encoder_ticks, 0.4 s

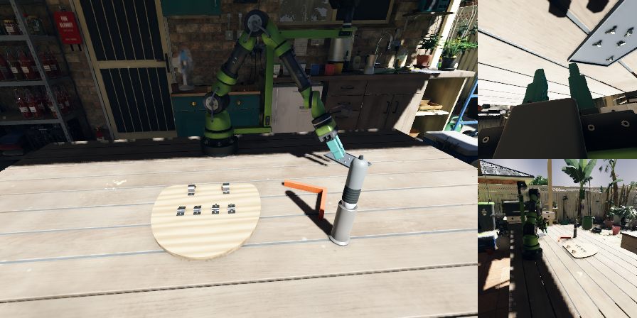R joints -64 27 4 118 99 -13 96, 223 436 63, 37 44 -82, -81 58 -5, 30. Camera 906 29 422, -88 5 -47, 7 100 -2
1320,2359,2090,3386,3174,1901,3136,30

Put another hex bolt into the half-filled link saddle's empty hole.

1396,2463,2351,3236,3446,1609,3130,30
